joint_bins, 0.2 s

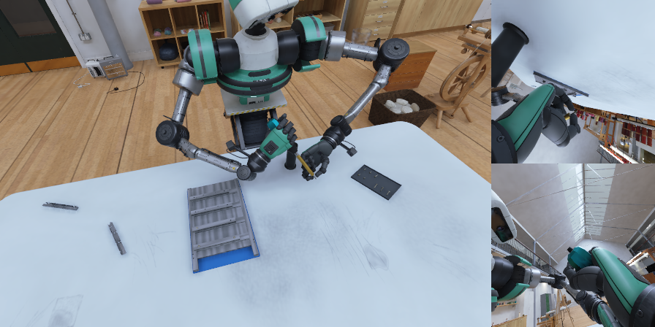R joints 46 35 -59 94 -2 67 112, 362 31 249, -67 74 10, 47 31 83, 0, tips 36 65 102, 20 36 71, 6 34 71, -9 29 68, -20 28 67. L joints 95 64 -118 121 -51 -5 -6, 511 75 114, 87 -49 5, 32 63 71, 1, tips 17 -36 106, 18 -59 108, 7 -44 69, -10 -40 61, -22 -40 55. Torso joints 210. Base. Camera 956 -221 694, -70 12 -71, 21 98 -5

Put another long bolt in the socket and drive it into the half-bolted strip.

128 128 128 128 128 128 128 0 128 129 128 128 128 128 128 128 128 128 128 128 128 128 128 128 128 128 128 128 128 128 12 128 130 128 128 126 128 128 128 129 128 128 129 128 128 128 128 128 128 128
